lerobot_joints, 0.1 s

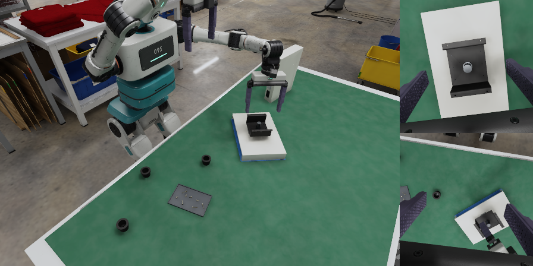R joints 136 2 -86 59 -50 116 -111, 372 10 469, 0 0 -100, 0 100 0, 128. L joints 88 22 -70 61 -99 97 -12, 612 150 182, 10 -13 -99, -75 -66 1, 128. Torso joints 296. Base. Camera 916 -694 840, -45 58 -68, 79 61 0
{"right_j1.pos": 136.3, "right_j2.pos": 1.9, "right_j3.pos": -85.7, "right_j4.pos": 59.3, "right_j5.pos": -49.7, "right_j6.pos": 115.7, "right_j7.pos": -111.0, "right_grip.pos": 100, "left_j1.pos": 88.1, "left_j2.pos": 22.3, "left_j3.pos": -69.8, "left_j4.pos": 61.2, "left_j5.pos": -98.6, "left_j6.pos": 97.4, "left_j7.pos": -11.5, "left_grip.pos": 100, "t1.pos": 296.1, "forward.pos": 0.0, "left.pos": 0.0, "turn_left.pos": 0.0}

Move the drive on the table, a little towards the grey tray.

{"right_j1.pos": 136.3, "right_j2.pos": 1.9, "right_j3.pos": -85.7, "right_j4.pos": 59.3, "right_j5.pos": -49.6, "right_j6.pos": 115.7, "right_j7.pos": -111.0, "right_grip.pos": 100, "left_j1.pos": 88.3, "left_j2.pos": 21.8, "left_j3.pos": -70.4, "left_j4.pos": 60.8, "left_j5.pos": -99.1, "left_j6.pos": 97.8, "left_j7.pos": -11.7, "left_grip.pos": 100, "t1.pos": 296.1, "forward.pos": 0.0, "left.pos": 0.0, "turn_left.pos": 0.0}
